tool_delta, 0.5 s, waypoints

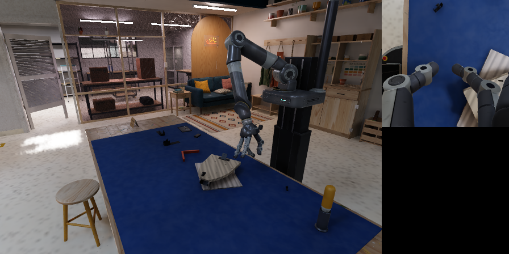R 368 551 1102, 24 89 -38, -88 3 -48, 24, tips 0 -24 176, 30 122 159, 0 23 178, -30 125 157. Base. Camera 690, -1 33 94, 100 2 0

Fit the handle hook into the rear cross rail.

R559493544517462548499t500500500i500503497m500500500r500500500 B500500500
